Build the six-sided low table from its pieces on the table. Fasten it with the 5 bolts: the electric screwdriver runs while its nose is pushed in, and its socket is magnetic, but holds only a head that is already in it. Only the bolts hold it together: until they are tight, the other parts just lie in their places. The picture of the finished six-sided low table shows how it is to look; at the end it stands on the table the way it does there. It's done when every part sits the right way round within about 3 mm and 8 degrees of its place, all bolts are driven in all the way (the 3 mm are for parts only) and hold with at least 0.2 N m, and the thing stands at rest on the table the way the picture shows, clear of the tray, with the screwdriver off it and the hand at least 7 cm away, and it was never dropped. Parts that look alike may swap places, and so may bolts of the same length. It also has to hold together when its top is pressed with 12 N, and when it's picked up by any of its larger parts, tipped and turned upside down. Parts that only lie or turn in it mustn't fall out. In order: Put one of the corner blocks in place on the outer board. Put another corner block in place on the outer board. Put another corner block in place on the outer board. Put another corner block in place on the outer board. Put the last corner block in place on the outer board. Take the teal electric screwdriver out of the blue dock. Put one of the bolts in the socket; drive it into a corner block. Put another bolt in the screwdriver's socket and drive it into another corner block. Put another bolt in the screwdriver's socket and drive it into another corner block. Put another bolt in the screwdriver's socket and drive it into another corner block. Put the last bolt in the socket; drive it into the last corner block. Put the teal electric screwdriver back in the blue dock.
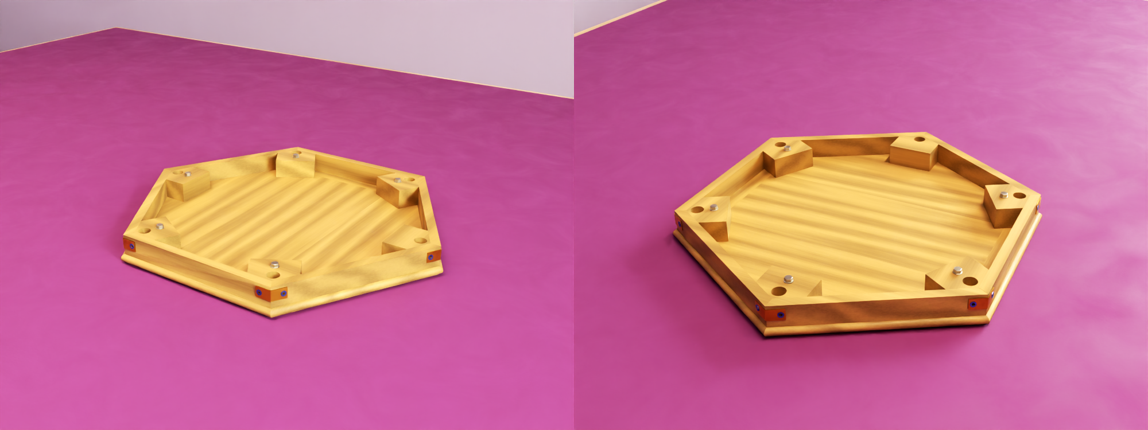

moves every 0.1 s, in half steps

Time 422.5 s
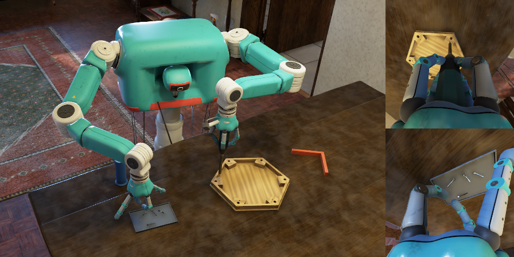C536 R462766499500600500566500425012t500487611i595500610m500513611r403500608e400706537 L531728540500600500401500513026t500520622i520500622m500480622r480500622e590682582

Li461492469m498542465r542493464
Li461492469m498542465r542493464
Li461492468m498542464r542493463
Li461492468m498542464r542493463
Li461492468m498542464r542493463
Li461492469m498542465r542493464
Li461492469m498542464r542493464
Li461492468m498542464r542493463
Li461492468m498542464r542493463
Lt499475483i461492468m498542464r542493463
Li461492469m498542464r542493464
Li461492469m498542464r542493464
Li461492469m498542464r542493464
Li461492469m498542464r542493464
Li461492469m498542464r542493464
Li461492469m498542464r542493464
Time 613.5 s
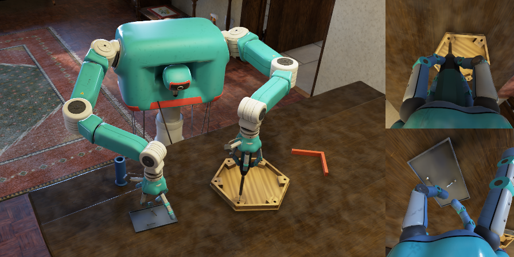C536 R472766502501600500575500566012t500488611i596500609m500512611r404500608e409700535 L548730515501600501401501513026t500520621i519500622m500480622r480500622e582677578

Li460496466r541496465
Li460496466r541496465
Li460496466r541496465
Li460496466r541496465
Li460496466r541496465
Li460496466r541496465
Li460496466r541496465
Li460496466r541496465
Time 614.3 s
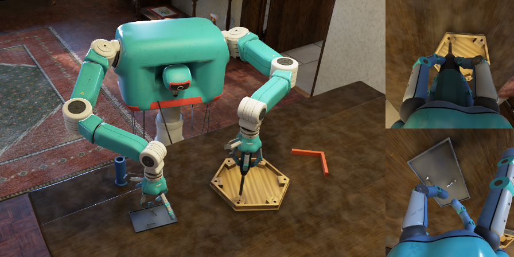C536 R472766502501600500575500566012t500488611i596500609m500512611r404500608e409700535 L548730515501600501401501513026t500520621i519500622m500480622r480500622e582677578

Li460496466r541496465
Li460496466r541496465
Li460496466r541496465
Li460496466r541496465
Li460496466r541496465
Li460496466r541496465
Li460496466r541496465
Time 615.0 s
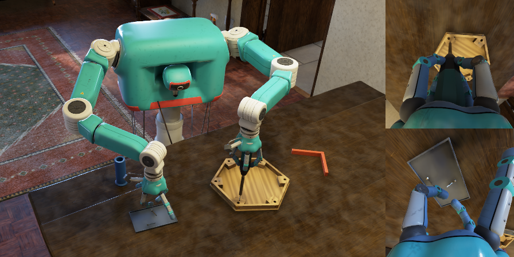C536 R472766502501600500575500566012t500488611i596500609m500512611r404500608e409700535 L548730515501600501401501513026t500520621i519500622m500480622r480500622e582677578

Li460496466r541496465
Li460496466r541496465
Li460496466r541497465
Li460496466r541497465
Li460496466r541497465
Li460496466r541497465
Li460496466r541497465
Li460496466r541497465
Li460496466r541497465
Li460496466r541497465
Li460496466r541497465
Li460496466r541497465
Li460496466r541497465
Li460496466r541497465
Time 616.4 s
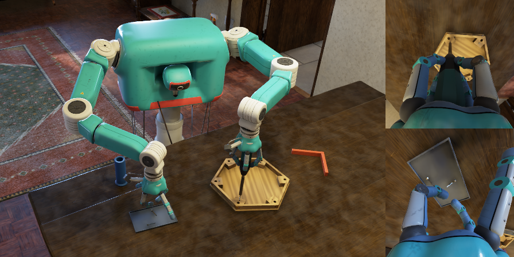C536 R472766502501600500575500566012t500488611i596500609m500512611r404500608e409700535 L548730515501600501401501513026t500520621i519500622m500480622r480500622e582677578

Li460496466r541497465
Li460496466r541497465
Li460496466r541497465
Li460496466r541497465
Li460496466r541497465
Li460496466r541497465
Li460496466r541497465
Li460496466r541497465
Li460496466r541497465
Li460496466r541497465
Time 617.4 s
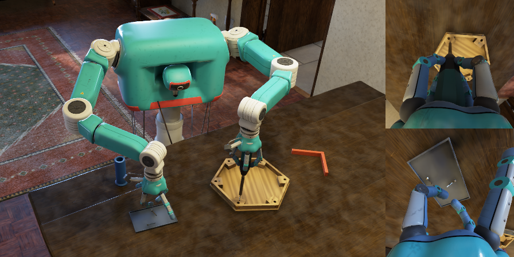C536 R472766502501600500575500566012t500488611i596500609m500512611r404500608e409700535 L548730515501600501401501513026t500520621i519500622m500480622r480500622e582677578

Li460496466r541497465
Li460496466r541497465
Li460496466r541497465
Li460496466r541497465
Li460496466r541497465
Li460496466r541497465
Li460496466r541497465
Li460497466r541497465
Li460497466r541497465
Li460497466r541497465
Li460497466r541497465
Li460497466r541497465
Li460497466r541497465
Li460497466r541497465
Li460497466r541497465
Li460497466r541497465
Li460497466r541497465
Li460497466r541497465
Li460497466r541497465
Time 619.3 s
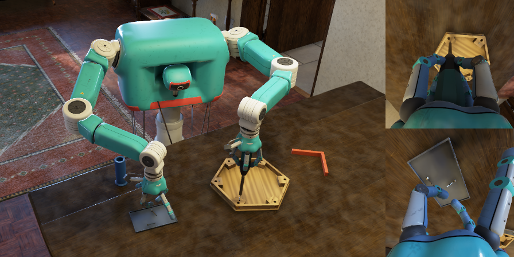C536 R472766502501600500575500566012t500488611i596500609m500512611r404500608e409700535 L548730515501600501401501513026t500520621i519500622m500480622r480500622e582677578

Li460497466r541497465
Li460497466r541497465
Li460497466r541497465
Li460497466r541497465
Li460497466r541497465
Li460497466r541497465
Li460497466r541497465
Li460497466r541497465
Li460497466r541497465
Li460497466r541497465
Li460497466r541497465
Li460497466m500542464r541497465
Li460497466r541497465
Li460497466r541497465
Li460497466m500542465r541497465
Li460497466r541497465
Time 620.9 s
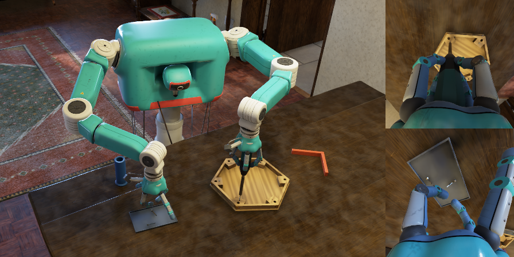C536 R472766502501600500575500566012t500488611i596500609m500512611r404500608e409700535 L548730515501600501401501513026t500520621i519500622m500480622r480500622e582677578

Li460497466r541497465
Li460497466r541497465
Li460497466m500542464r541497465
Li460497466r541497465
Li460497466r541497465
Li460497466m500542465r541497465
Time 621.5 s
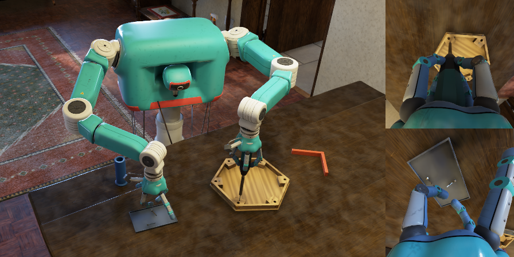C536 R472766502501600500575500566012t500488611i596500609m500512611r404500608e409700535 L548730515501600501401501513026t500520621i519500622m500480622r480500622e582677578

L499496502i460497466r541497465
Li460497466r541497465
L499498504i460497466m500542464r541497465
L501500504i460497466r541497465
L501500502i460497466r541497465
